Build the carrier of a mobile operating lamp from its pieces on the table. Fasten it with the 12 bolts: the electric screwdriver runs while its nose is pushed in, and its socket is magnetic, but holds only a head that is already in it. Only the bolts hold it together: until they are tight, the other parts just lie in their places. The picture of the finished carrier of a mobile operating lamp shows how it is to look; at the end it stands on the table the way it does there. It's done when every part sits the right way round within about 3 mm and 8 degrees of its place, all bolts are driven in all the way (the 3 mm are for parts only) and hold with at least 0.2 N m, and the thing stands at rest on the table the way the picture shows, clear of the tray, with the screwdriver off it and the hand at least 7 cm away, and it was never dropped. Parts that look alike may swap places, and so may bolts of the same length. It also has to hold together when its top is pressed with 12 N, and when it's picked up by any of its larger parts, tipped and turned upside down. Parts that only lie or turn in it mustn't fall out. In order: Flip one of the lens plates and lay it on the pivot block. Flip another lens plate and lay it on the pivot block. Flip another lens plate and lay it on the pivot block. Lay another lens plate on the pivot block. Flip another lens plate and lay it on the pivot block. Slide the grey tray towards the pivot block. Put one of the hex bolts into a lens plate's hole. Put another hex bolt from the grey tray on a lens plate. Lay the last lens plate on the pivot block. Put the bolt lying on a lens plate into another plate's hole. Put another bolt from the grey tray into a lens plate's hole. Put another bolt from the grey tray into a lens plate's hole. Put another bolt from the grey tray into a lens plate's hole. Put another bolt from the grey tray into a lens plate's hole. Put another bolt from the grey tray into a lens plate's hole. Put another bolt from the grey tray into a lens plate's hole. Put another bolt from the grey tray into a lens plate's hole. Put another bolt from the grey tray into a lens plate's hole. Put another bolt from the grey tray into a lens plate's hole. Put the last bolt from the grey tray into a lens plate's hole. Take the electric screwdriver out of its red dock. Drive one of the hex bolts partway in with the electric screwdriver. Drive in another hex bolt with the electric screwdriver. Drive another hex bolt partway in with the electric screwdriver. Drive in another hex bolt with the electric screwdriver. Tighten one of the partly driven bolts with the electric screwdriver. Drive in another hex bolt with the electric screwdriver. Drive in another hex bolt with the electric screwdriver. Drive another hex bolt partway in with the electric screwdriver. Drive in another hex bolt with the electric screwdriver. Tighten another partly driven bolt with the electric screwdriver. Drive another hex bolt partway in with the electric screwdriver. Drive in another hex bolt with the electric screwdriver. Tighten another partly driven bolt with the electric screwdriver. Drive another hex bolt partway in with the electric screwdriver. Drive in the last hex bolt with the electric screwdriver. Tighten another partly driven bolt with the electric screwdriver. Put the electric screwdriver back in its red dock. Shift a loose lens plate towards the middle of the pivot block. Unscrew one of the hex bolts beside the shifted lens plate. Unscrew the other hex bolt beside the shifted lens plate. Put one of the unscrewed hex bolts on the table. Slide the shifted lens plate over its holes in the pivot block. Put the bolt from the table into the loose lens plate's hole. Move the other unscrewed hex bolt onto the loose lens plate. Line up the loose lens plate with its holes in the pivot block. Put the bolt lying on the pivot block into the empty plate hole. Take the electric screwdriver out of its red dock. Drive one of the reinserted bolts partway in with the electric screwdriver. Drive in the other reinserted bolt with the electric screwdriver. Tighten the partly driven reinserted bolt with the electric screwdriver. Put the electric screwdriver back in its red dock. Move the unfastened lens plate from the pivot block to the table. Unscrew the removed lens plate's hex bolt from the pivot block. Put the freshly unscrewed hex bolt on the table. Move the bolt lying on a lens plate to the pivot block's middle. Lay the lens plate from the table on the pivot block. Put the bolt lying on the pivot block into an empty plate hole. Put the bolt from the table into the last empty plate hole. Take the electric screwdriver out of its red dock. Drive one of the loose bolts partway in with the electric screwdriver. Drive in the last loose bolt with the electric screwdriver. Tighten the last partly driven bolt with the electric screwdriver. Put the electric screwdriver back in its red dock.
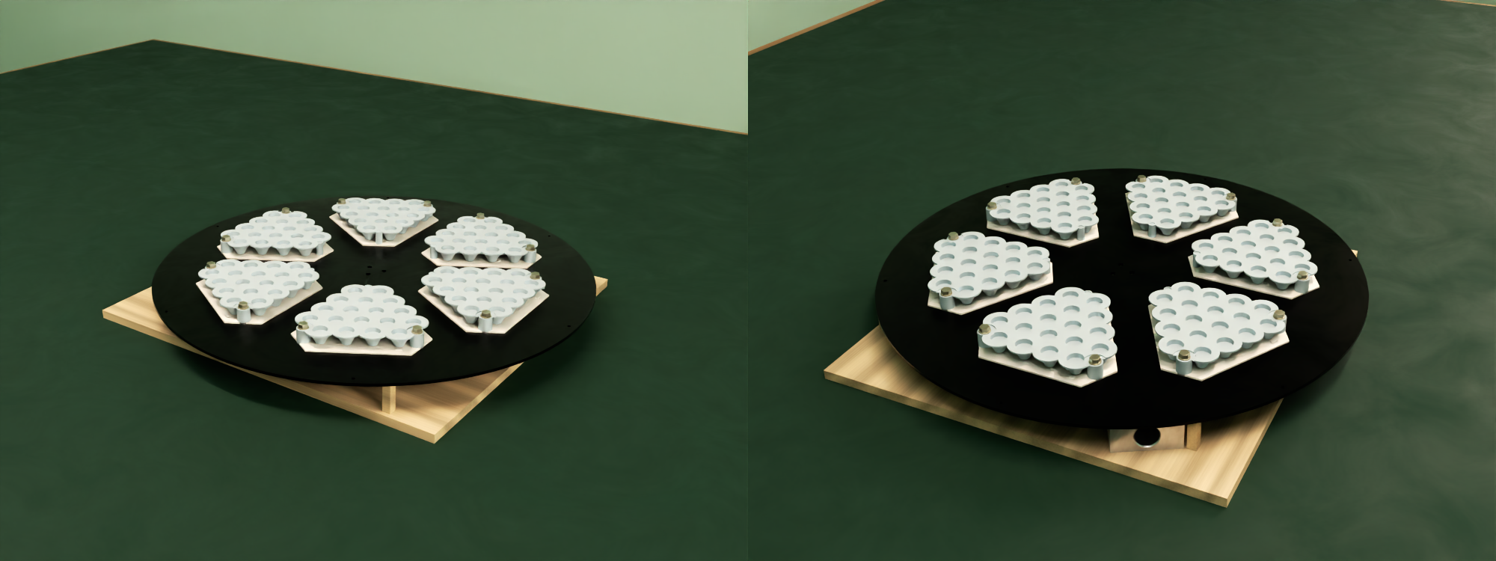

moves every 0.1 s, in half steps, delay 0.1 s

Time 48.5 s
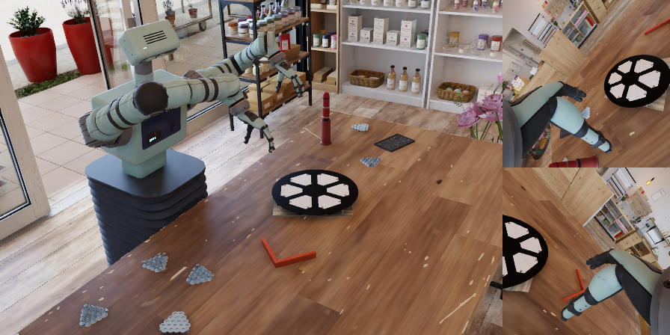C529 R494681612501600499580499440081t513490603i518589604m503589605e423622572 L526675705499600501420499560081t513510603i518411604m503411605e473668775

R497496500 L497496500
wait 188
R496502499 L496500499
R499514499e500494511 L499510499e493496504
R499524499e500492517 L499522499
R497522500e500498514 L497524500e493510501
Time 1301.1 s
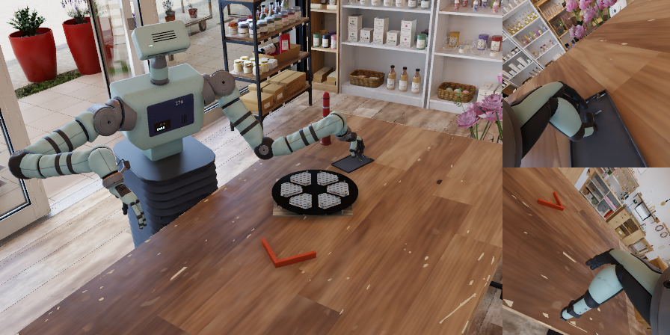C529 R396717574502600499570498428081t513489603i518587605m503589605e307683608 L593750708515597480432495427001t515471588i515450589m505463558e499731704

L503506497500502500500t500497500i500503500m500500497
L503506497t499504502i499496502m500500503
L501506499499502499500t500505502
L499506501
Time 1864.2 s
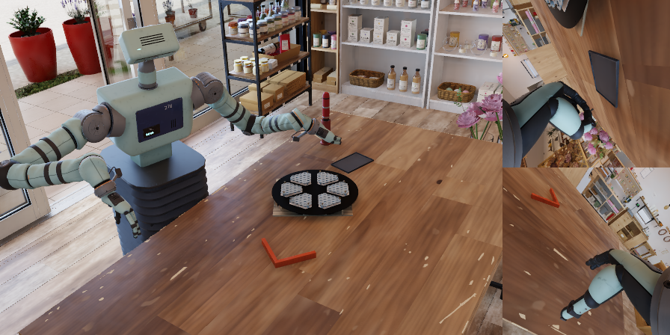C529 R393717563502600499573498432081t513489603i518587605m503589605e303683592 L572731712561548563436483575000t515466590i516455590m506463556e484728755

hold
B500496500
B501487499
B502475498
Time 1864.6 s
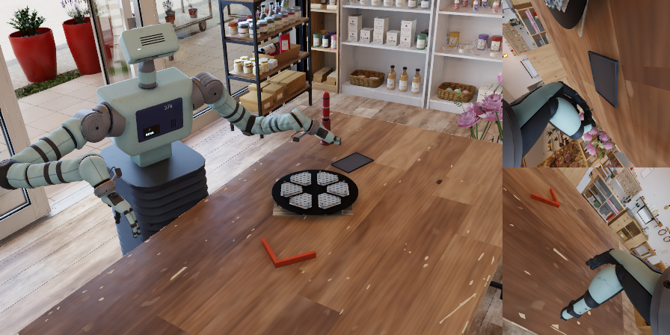C529 R392716562501600498573498432081t513489603i518587605m503589605e301683590 L571732711561548563436483575000t514466590i516455590m506463556e483728753

B502463497
B503453496
B503445495
B503440494
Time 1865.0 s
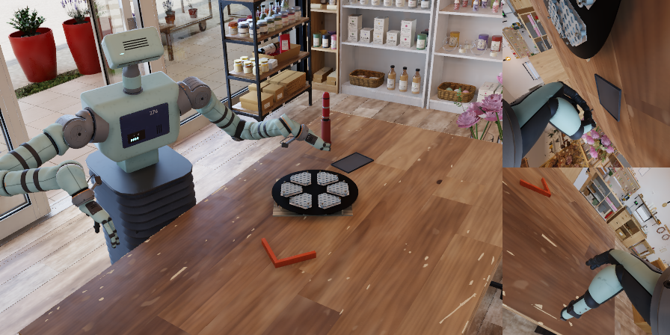C529 R374717548502600499572498431081t513489603i518587605m503589605e284684578 L555731695562548562437483576000t514466590i516455590m506463556e468728739

B504438494
Lt501499500 B504440495
Li500501500 B503444495
B503450496
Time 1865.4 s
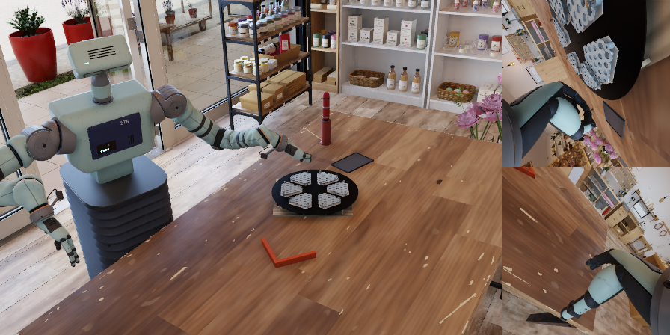C529 R351717531502600499571498430081t513489603i518587605m503589605e262683563 L535731674563547561438483577000t515466590i516455590m506463556e448728721

B503459497
B502471497
B501483498
hold
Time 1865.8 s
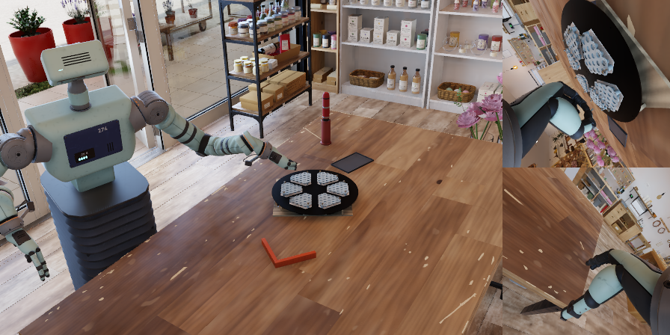C529 R339717522502600499570498429081t513489603i518587605m503589605e251683555 L524731664564547561439483577000t515466590i516455591m506463556e438728711

hold
hold
hold
hold
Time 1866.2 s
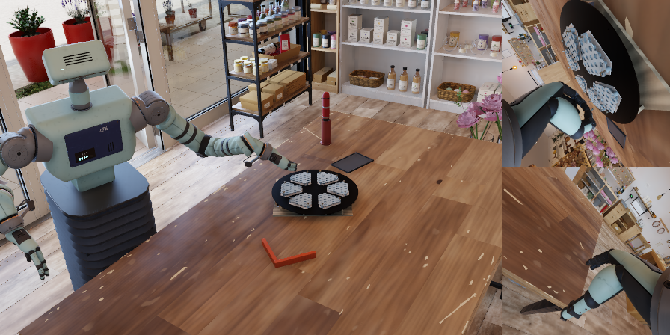C529 R340717523502600499570498429081t513489603i518587605m503589605e251683555 L525732665564548561439483577000t515466590i516455591m506463556e438728711

hold
hold
hold
hold
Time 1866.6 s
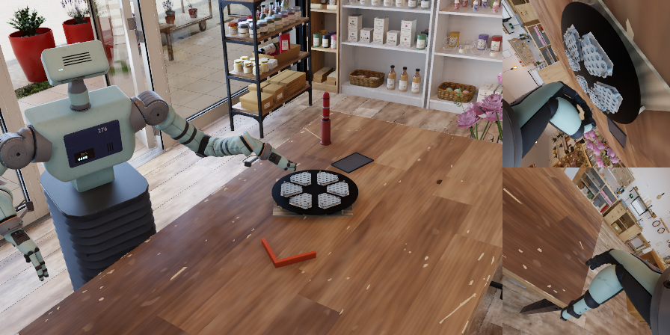C529 R339717522502600499570498429081t513489603i518587605m503589605e251683555 L524731665564548561439483577000t515466590i516455591m506463556e438728711

hold
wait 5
L499502501
L497508500
L496518501
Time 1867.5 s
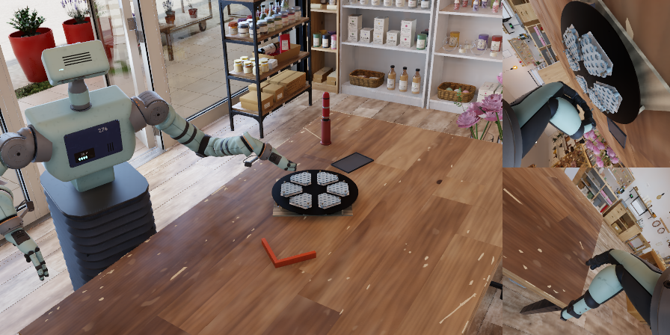C529 R339717522502600499570498429081t513489603i518587605m503589605e251683555 L524732665564548561439483577000t515466590i516455591m506463556e438728711

L496526501499500499500
L494528503
L496528504
L499520504
